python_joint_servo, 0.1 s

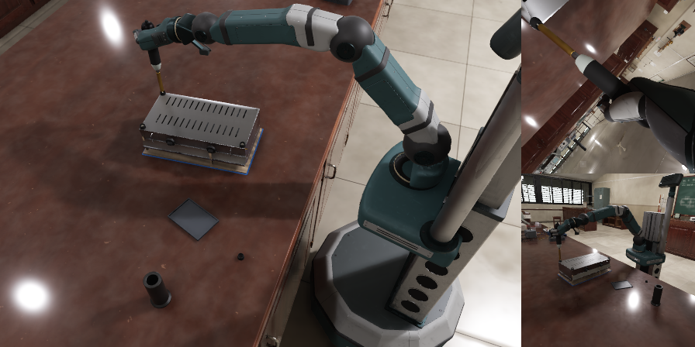R joints -12 37 67 1 -91, 860 134 281, 88 -43 -19, 40 90 -16, 0, tips 36 65 102, 20 36 72, 5 35 70. Torso joints 428. Base. Camera 13 847 944, 34 -53 -78, -84 -53 -1
arm.servo_j([-0.208, 0.643, 1.161, 0.017, -1.582])
arm.gripper.move(0.000)
arm.move_thumb(0.036, 0.065, 0.102)
arm.move_index(0.020, 0.036, 0.072)
arm.move_middle(0.005, 0.035, 0.070)
torso.move(0.428)
base.move(0.000, 0.000, 0.000)

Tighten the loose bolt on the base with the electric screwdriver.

arm.servo_j([-0.207, 0.641, 1.161, 0.024, -1.578])
arm.move_thumb(0.033, 0.075, 0.095)
arm.move_index(0.022, 0.044, 0.054)
arm.move_middle(0.006, 0.044, 0.053)
